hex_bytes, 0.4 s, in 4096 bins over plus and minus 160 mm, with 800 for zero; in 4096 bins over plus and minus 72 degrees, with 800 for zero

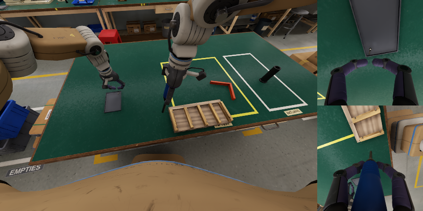R 36 327 252, -13 99 0, -17 -2 -98, 24, tips 0 -20 146, 0 21 146. L -255 492 437, 0 99 12, -100 1 -2, 9, tips 0 13 130, 0 -13 131. Base. Head 0 57. Camera 531, 0 84 54, 100 0 0

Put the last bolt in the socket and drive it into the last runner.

6E78969167DF7BE805ED3800800800800800800802804800800800800ED0800800800800800800800800800800800
